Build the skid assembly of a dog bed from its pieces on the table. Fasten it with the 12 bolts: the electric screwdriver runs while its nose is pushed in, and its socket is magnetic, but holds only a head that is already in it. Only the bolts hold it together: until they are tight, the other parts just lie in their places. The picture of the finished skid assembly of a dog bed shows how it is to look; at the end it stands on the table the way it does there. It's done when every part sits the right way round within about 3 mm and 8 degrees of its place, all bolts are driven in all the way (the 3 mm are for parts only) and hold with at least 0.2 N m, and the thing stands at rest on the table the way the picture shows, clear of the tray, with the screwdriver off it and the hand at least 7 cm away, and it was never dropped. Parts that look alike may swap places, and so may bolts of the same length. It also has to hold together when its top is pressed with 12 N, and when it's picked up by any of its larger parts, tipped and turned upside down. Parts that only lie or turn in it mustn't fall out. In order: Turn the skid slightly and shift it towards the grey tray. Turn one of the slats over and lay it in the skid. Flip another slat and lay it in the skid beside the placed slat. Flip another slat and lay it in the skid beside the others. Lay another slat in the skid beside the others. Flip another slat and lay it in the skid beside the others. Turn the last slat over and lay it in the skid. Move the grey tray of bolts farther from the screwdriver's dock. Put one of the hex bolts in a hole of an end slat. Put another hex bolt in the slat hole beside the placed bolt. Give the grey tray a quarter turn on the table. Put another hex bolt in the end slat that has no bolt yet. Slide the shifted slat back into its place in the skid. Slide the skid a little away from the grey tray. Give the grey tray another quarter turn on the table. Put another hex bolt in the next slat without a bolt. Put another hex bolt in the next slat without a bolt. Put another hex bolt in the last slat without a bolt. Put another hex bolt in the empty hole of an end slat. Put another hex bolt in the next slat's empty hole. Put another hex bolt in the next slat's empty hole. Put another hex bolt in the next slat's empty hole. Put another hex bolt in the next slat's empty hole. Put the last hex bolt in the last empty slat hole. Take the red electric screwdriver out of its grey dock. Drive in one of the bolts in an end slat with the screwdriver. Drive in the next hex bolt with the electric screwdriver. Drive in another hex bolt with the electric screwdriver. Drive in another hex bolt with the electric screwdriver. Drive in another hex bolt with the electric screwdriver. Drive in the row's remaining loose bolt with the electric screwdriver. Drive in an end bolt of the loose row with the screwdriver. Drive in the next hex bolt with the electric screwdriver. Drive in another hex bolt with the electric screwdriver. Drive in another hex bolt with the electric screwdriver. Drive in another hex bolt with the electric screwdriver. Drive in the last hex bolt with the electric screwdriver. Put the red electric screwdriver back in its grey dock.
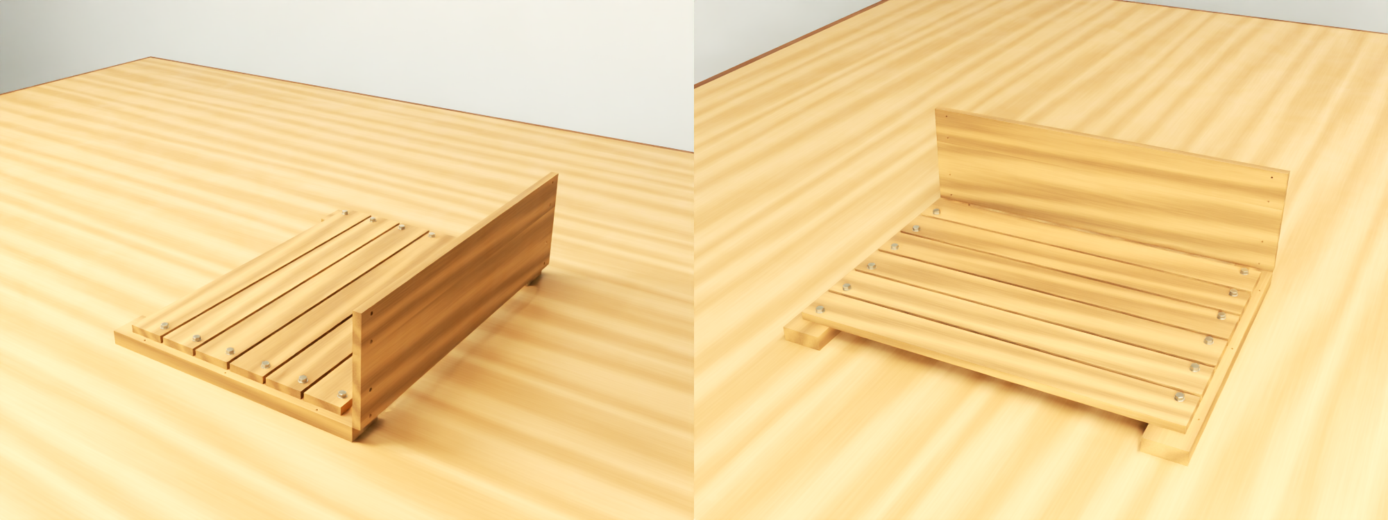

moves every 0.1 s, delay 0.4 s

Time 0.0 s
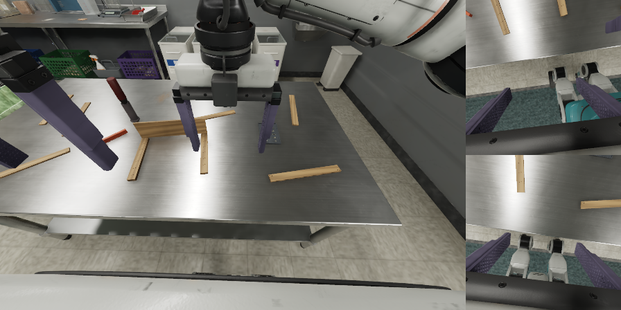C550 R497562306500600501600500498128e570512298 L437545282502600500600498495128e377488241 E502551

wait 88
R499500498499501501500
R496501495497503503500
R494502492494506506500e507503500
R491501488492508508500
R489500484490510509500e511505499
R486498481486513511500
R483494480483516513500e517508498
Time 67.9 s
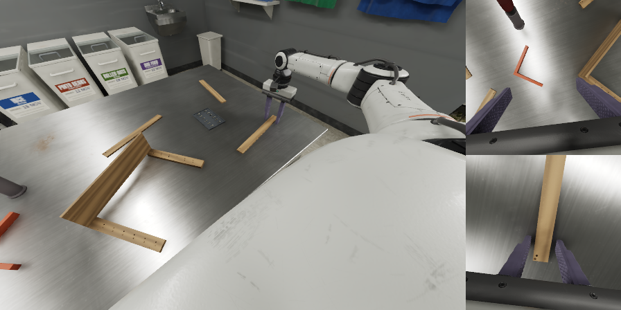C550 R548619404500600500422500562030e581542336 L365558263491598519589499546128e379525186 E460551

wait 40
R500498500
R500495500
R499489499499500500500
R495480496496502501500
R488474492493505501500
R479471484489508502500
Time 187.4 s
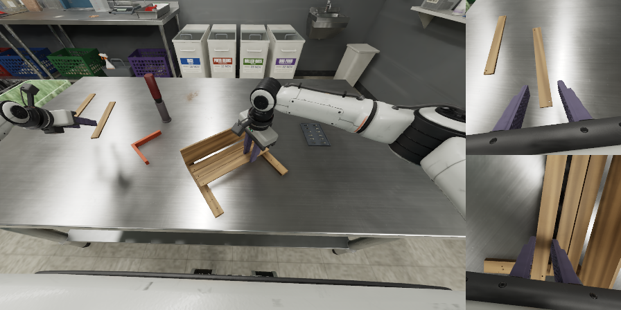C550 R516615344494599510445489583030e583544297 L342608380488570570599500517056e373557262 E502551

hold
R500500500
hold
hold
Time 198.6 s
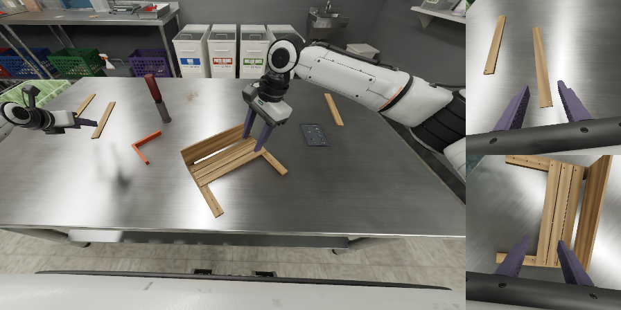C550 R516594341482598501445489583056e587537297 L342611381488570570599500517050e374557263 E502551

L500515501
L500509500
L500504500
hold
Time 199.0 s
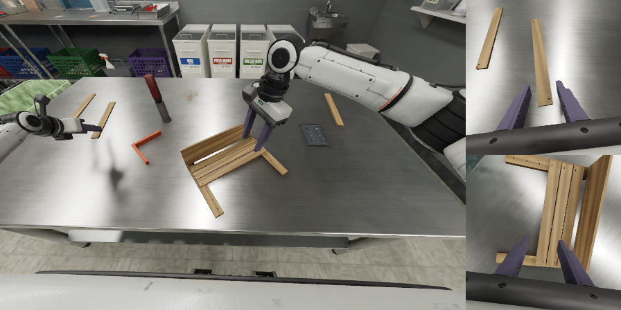C550 R516594341482598501445489583056e587537297 L342619382488570570598500517050e377560266 E502551

L500501500
L500500500500500500470
L500500500
hold
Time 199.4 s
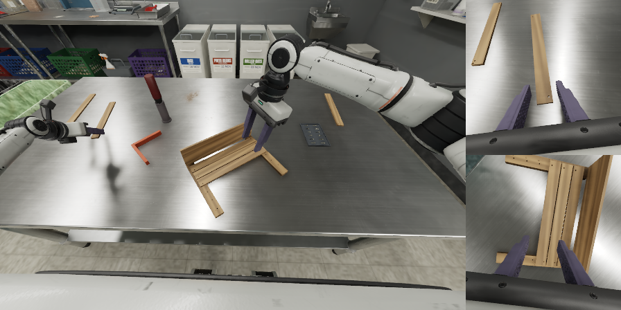C550 R516594341482598501445489583056e587537297 L342622382488570570598500518050e378561266 E502551

hold
hold
hold
hold
hold
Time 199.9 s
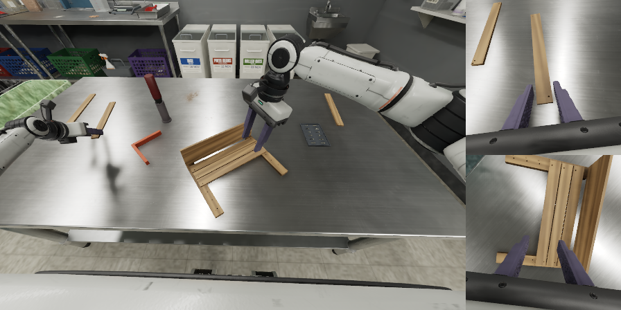C550 R516594341482598501445489583056e587537297 L342622382488570570598500518031e378561266 E502551

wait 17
R502496500500502500500 L500497500
R505490501500506500500 L500494500
R512483501500513500500 L503488496500497500500
R520478500500520500500 L508484491500494500500
R527475500500525500500 L516485483500490500500
R533475500500529500500 L524488475500485500500e486497474
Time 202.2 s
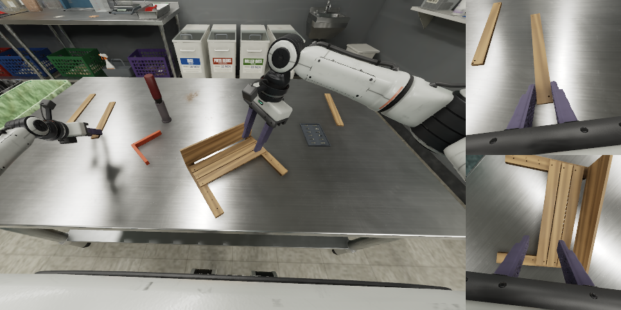C550 R516593341482598501448489584056e588536296 L342621382488570570598500518030e377561266 E502551

R537477501499532500500 L529492470500482500500
R539480500499532500500 L531496467500481499500
R540481500499532500500 L533499466500481499500
R541483500499532500500 L533501466500481500500
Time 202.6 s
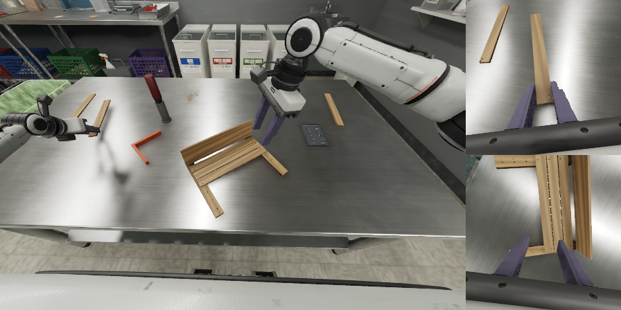C550 R526583341483598507478489597056e597531292 L347615376479570568595500530030e371558256 E502551

R541484500499532501500e520490483 L532504466500482500500
R541485500499532502500 L532508466500482499500
R541485499499531502500 L528511471499484499500
R542486499499531502500 L522512478499488500500
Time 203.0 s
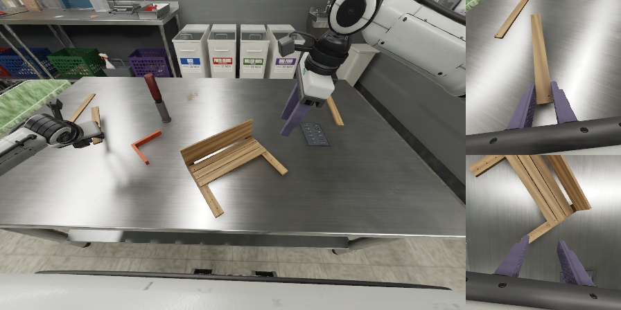C550 R544574341488598514527490596056e607528285 L361613361460570559583500556030e370559251 E502551

R542488500499532503500 L514513485499492500500e508510506
R541489500499532503500 L507513492
R538492500500530503500 L503510497500499500500
R534495499501526503500 L501508499500499500526
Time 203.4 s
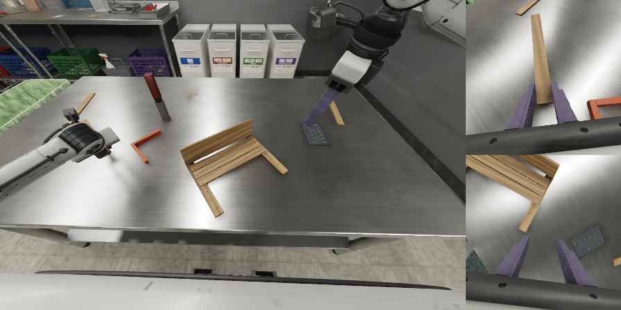C550 R562566340493598517569492572056e616524277 L375616348447570548567499574030e373566253 E502551

R527497499501520503500
R518500500500513502500
R509501500500507501500
hold
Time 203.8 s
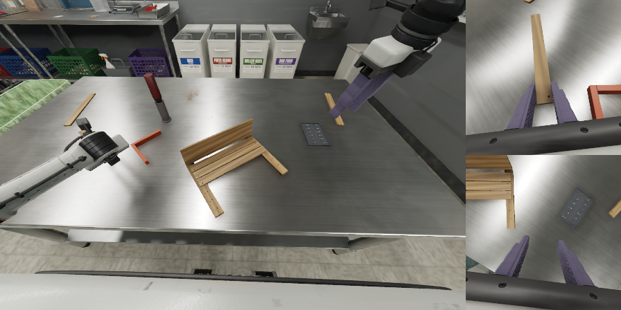C550 R579562339496598520595497532056e622524270 L378621344444570545563500578030e375568254 E502551

R501500500
hold
hold
hold
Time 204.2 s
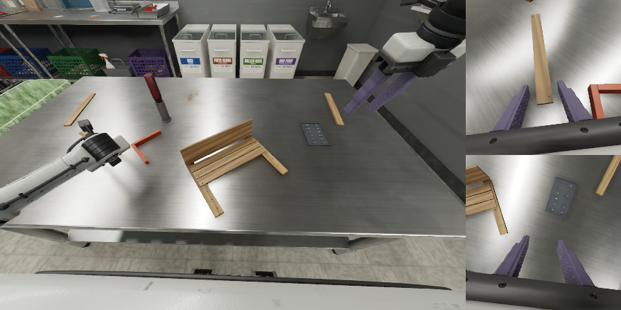C550 R586562339497598521599500514056e624525267 L378621345444570544562500578056e375568254 E502551

R499500500
hold
hold
hold
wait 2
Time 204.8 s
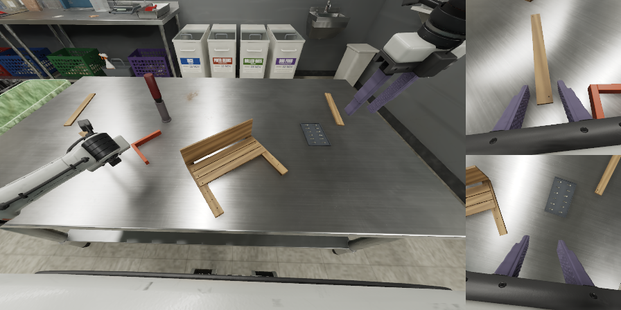C550 R586562339497598521599500515056e624525268 L378621345444570544562500578056e375568254 E502551

L500497500499500499500
L500491500498500497500
L499483501495500494500
L498477501492500489500
L498474502488500484500
L497473501485500480500
L498479501483500478500
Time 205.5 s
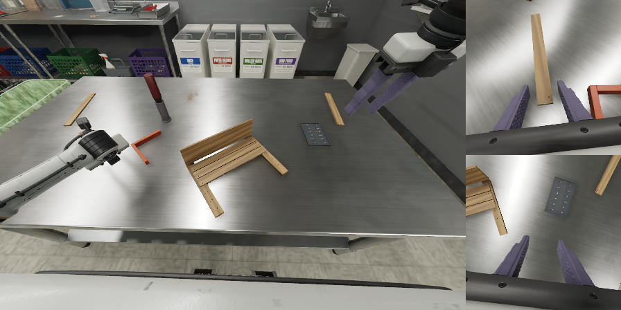C550 R586562339497598521599500515056e624525268 L378619344447573543562500578056e374566255 E502551

L498488502483500477500
L500498502485500479500
L499507501487500483500
L499511500491500488500
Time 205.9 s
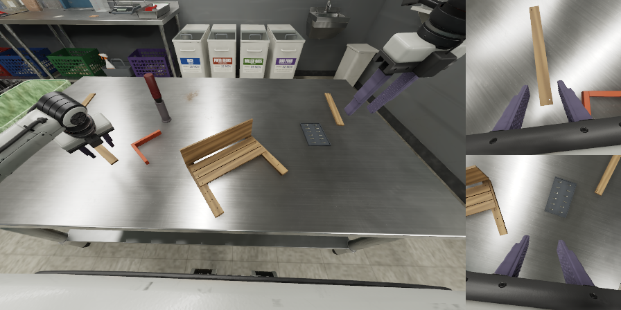C550 R586562339497598521599500515056e624525268 L377607345468591526562499578056e375561262 E502551

L499512500495500494500
L499508500498500498500
L499503500
hold
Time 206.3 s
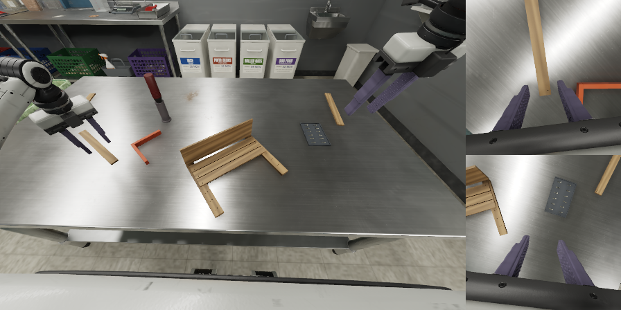C550 R586562339497598521599500515056e624525268 L377606345497600505562498578056e381558273 E502551

hold
hold
hold
hold
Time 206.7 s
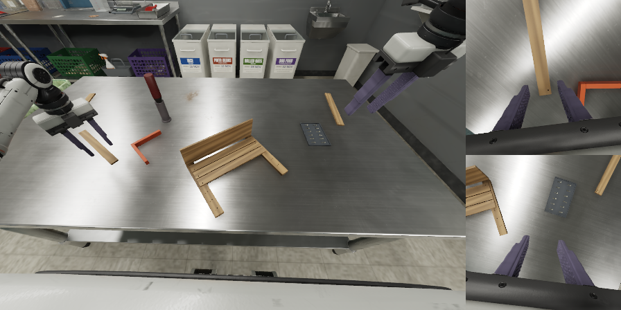C550 R586562339497598521599500515056e624525268 L377609345501600502562498578056e382558274 E502551

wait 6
L500500500500500500494
L500504500
L500510500
L500518500
L500524500
L500524500
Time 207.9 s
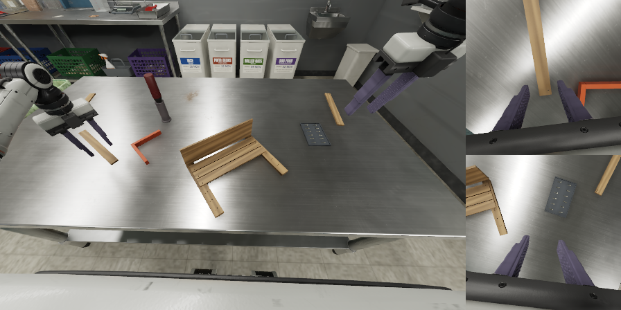C550 R586562339497598521599500515056e624525268 L376609345501600502562498578050e382558274 E502551

L500521500
L500514501
L500508500
L500503500
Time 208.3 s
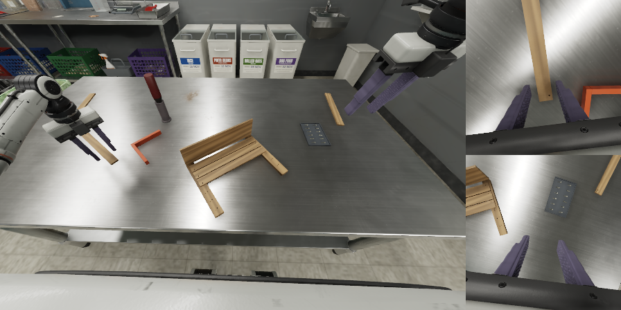C550 R586562339497598521599500515056e624525268 L376619345501600502562498578050e383562273 E502551

L500502500
hold
hold
hold
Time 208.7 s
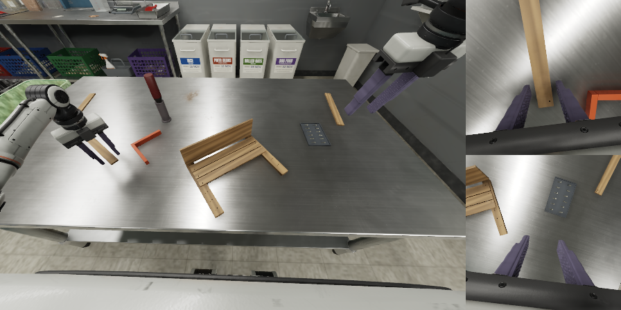C550 R586562339497598521599500515056e624525268 L376623346501600502562498578050e383563273 E502551

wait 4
L500501500
hold
L500499500
hold
L500498500
L500497500
L500498500
hold
L500500500500500500476
hold
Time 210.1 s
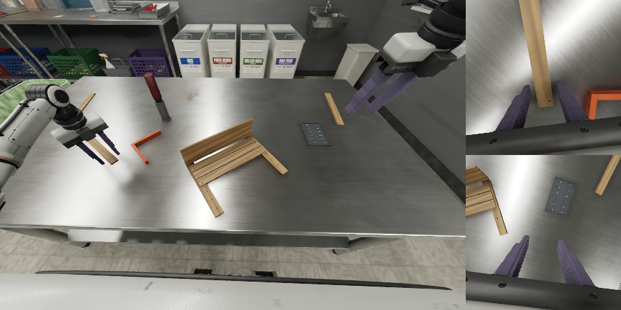C550 R586562339497598521599500515056e624525268 L377622345501600502562498578050e383563273 E502551

hold
hold
hold
hold
L500500500500500500494
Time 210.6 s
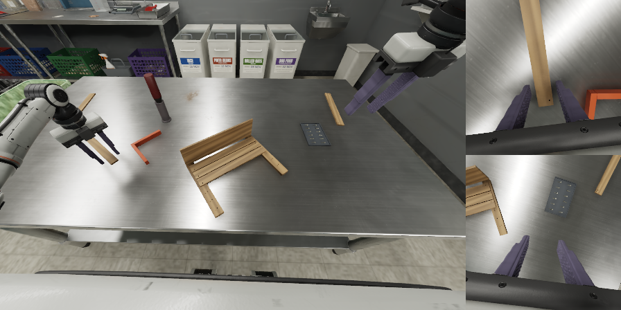C550 R586562339497598521599500515056e624525268 L377622345501600502562498578035e383563273 E502551

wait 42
L500499500
L500495500
L501488500
L503478499500502500500
L507469497500505500500
L513463495500509500500e494487501
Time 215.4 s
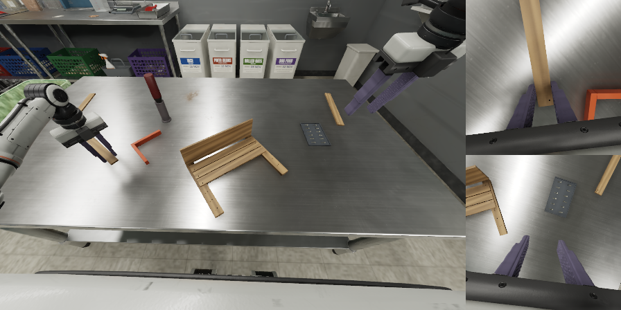C550 R586562339497598521599500515056e624525268 L377621345501600502562498578030e383563273 E502551

L520462493499513500500
L529465490499517500500e492483498
L536469488500521499500e489479496
L540474485499522499500e490479496
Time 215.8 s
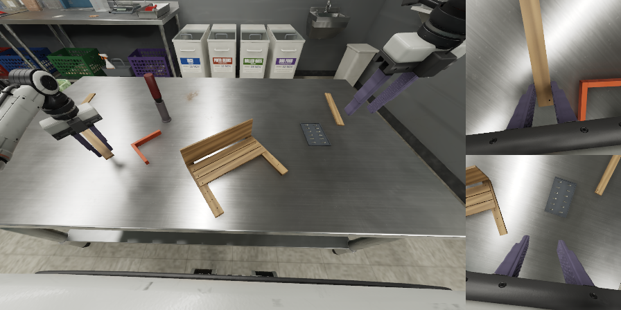C550 R586562339497598521599500515056e624525268 L380608344501600503568498573030e381559273 E502551

Re500497499 L544479484499522499500e494480499
L546484484499523500500e496481501
L547487483499523500500e498481503
L548489483499523499500e501481506
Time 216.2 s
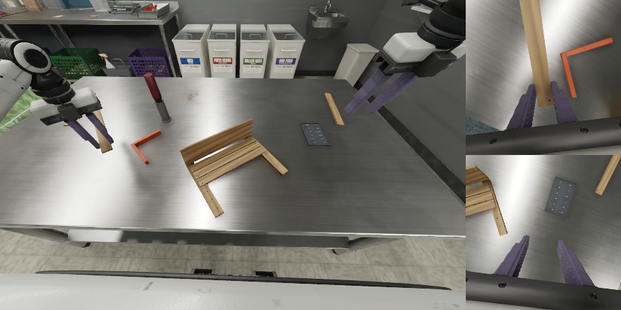C550 R586562339497598521599500515056e624525268 L394594339501600502587498550030e377550272 E502551

L549491483499523499500e504483509
L549494483500523500500e507486512
L549497484500523500500e511490515
L549499484500522500500e514490518
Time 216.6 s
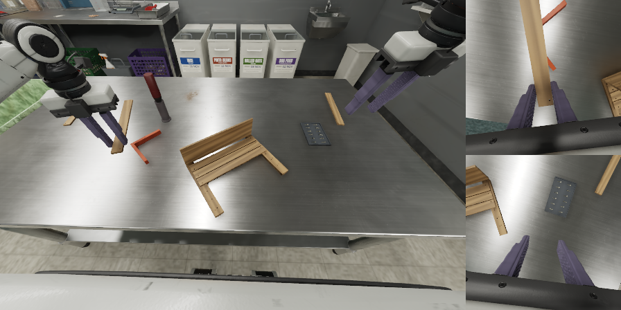C550 R586562339497598521599500515056e624524267 L414588331500600501599499517030e376542273 E502551

Re500499499 L548501484500522501500e517491520
L548503484500523501500
L548505484500523501500e523493522
L547510485500523501500e525492522
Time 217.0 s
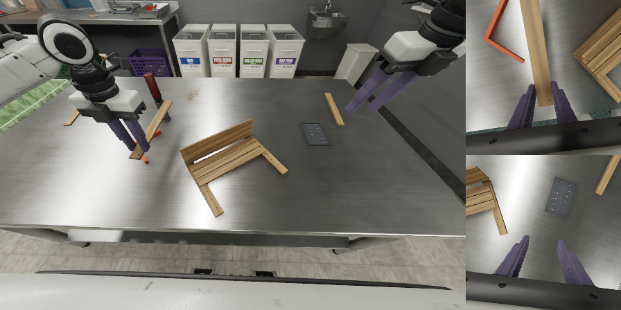C550 R586561339497598521599500515056e624524268 L435585324500600501598501482030e381536280 E502551

L547512486501523501500
L545517487502522501500
L543521489502521501500
L539528492502520501500
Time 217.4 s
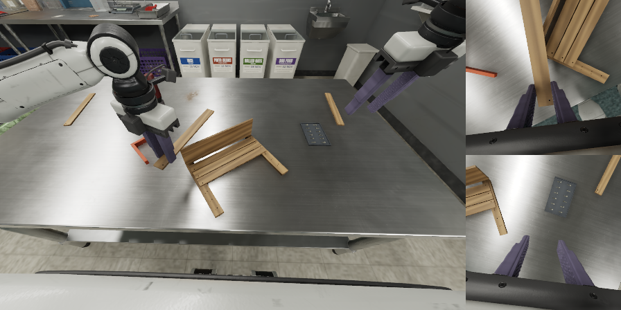C550 R586562339497598521599500515056e624523267 L455589318497600502586503449030e392534290 E502551

L533533494502518501500
L524535497502513501500
L516533499502508500500
L508525500501504499500
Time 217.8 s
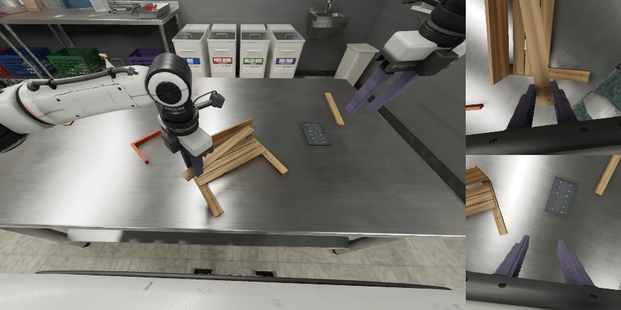C550 R586561339497598521599500515056e624523267 L474598313495600505564507424030e406538298 E502551

L503516501
L501507501
hold
L500500500
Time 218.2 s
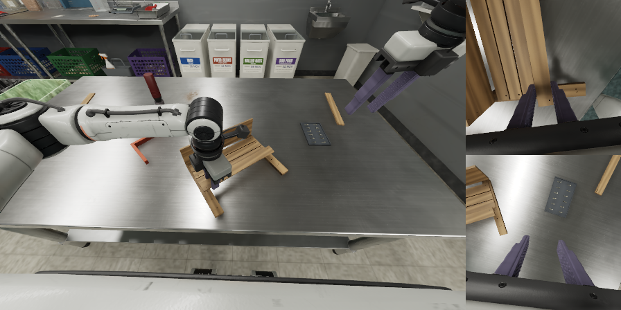C550 R586561339497598521599500515056e624523267 L482612313495600508553509415030e413545300 E502551

hold
hold
hold
hold
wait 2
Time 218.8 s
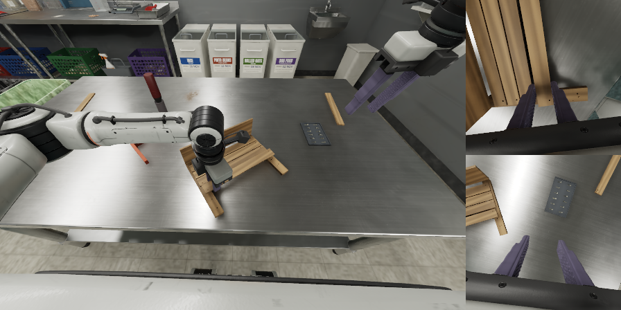C550 R586561339497598521599500515056e624523267 L482614313496600508553509415030e413546300 E502551

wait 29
L499501502500501500500
L497503503
L496505504e497498499
L497506503
L498505502
hold
hold
hold
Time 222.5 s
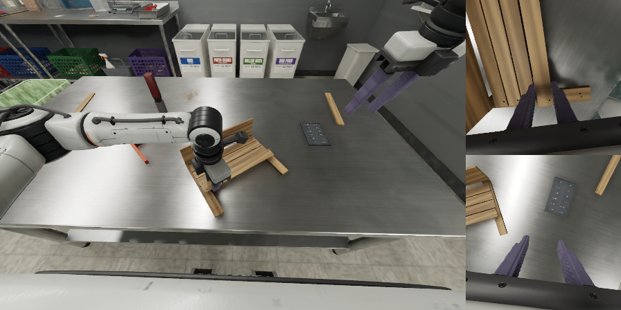C550 R586562339497598521599500515056e624523267 L481615314495600508552509415030e412546300 E502551

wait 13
L500501500
hold
L500502500
L500503500
L500503500
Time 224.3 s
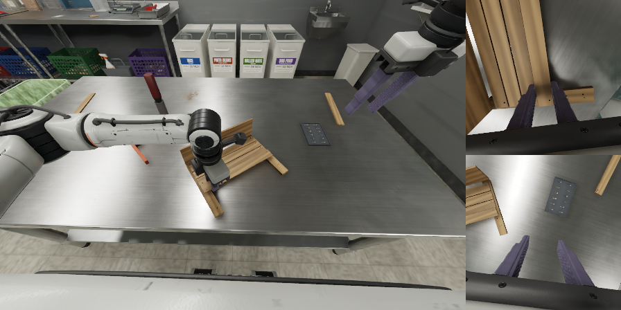C550 R586562339497598521599500515056e624523267 L480617315496600508552509415030e412546300 E502551

L500502500
hold
hold
L500501500500500500514
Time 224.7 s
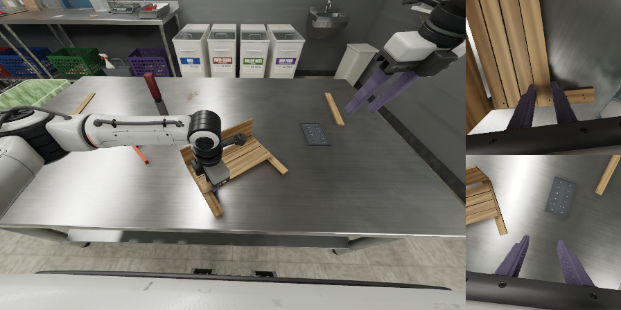C550 R586562339497598521599500515056e624523267 L480618314496600508552509415030e412547300 E502551

L500501500500501500509
hold
hold
hold
hold
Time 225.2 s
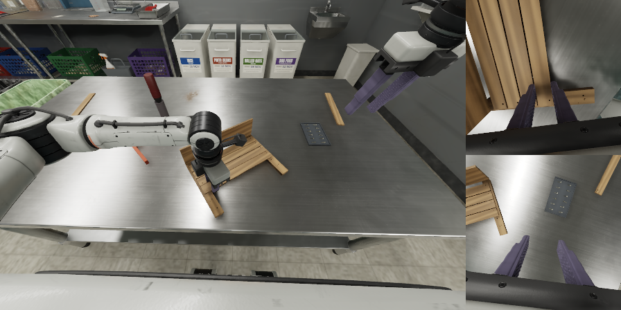C550 R586562339497598521599500515056e624523267 L480618314496600508552509415030e412547300 E502551

L500498500
L501492499
L503485499
L508477500501500499500
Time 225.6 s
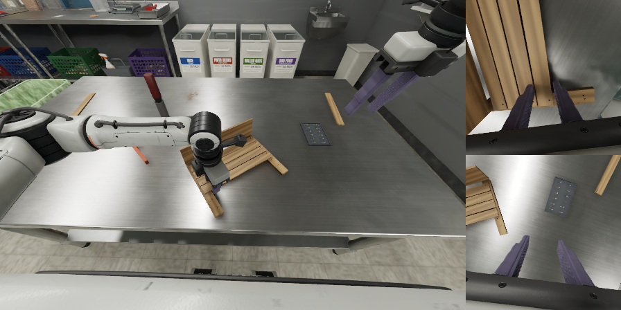C550 R586562339497598521599500515056e624523267 L480618314496600508551509415039e412547300 E502551

L513473502502500497517
L517471505502500496500
L519471506502500495500
L519471508503500495500
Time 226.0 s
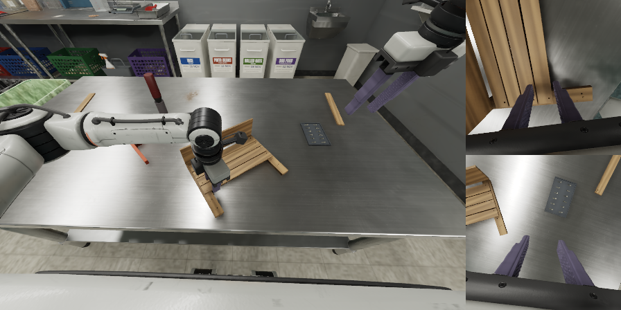C550 R586562339497598521599500515056e624523267 L481613314496600508551509415039e413544300 E502551

L518474507503500495500
L514480506502500496500
L508487504
L504494502501501499500
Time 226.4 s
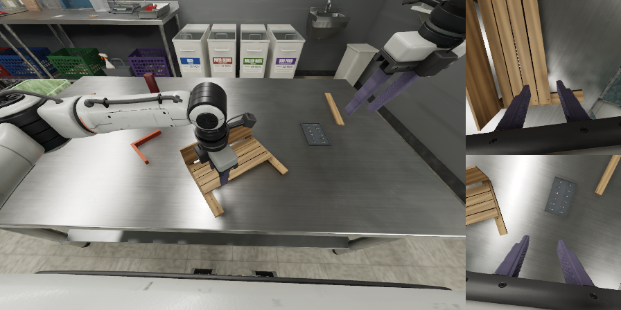C550 R586562339497598521599500515056e624523267 L489600316503599512552509415056e416539302 E502551

hold
hold
hold
hold
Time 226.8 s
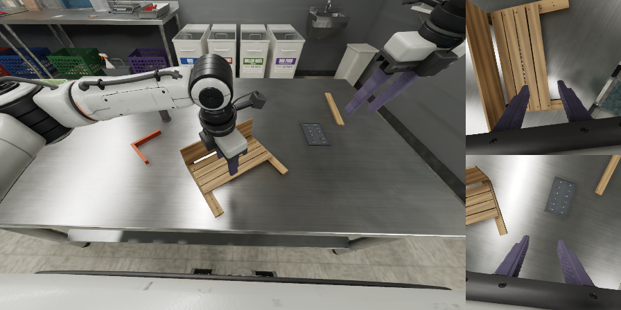C550 R586562339497598521599500515056e624523267 L494593319507599514552509415056e418536303 E502551

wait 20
R500500500500500500460
R496502500499504500460 L497496500500499500500
R491506500499508500460 L494490502499497500500
R482513499498514500500 L487483505499494499500e488489497
R474521499496520500460 L479478507500492498500
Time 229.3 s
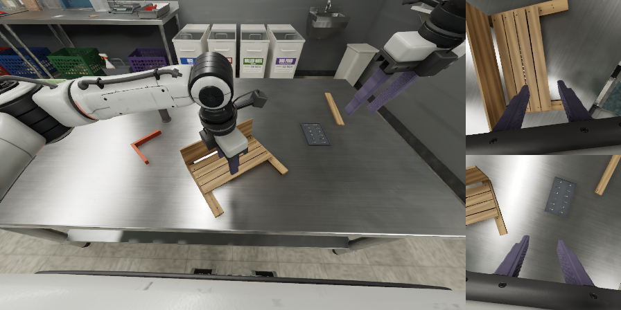C550 R586562339497598521599500515056e624523267 L494593319507599515552509415056e418537303 E502551

R467527499495523500478 L470475510500490498500
R464532499495524501500 L464475513499488499500
R463535499496524501500 L461478514499488499500
R464536499496523502500 L459480515499488498500
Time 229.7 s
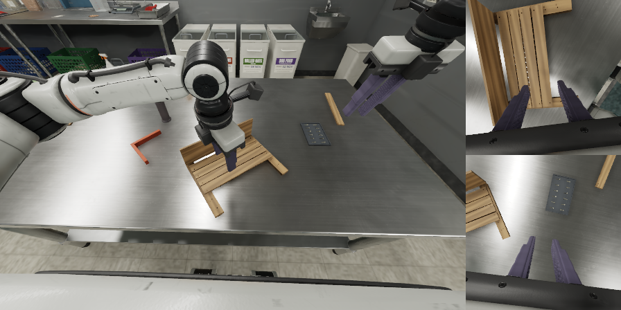C550 R580566339500598519600500498016e620524272 L490587320508599515557508418056e413532301 E502551

R464536499497523502500 L458481516500487498500
R464537499497523502500 L457482515500487499500
R464537499497522503500 L457484515500488499500e475493482
R464537500497521504500 L457485516500488498500
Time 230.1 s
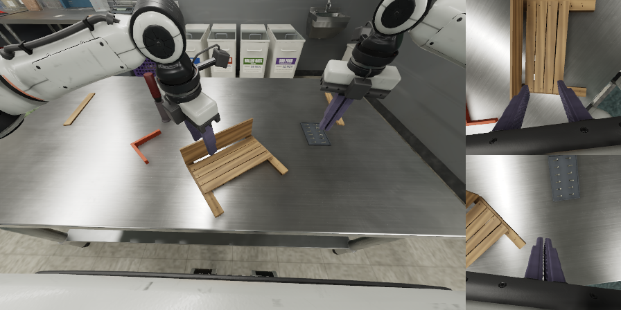C550 R563580339505599510593499463000e611529282 L474577325508599515571505430056e400529295 E502551

R467536500498520503500 L456486516500487498500
R471534500498518502500 L456488515500487499500
R479526501499513502500 L456488515501488499500
R487517501500507502500 L455489516501488499500
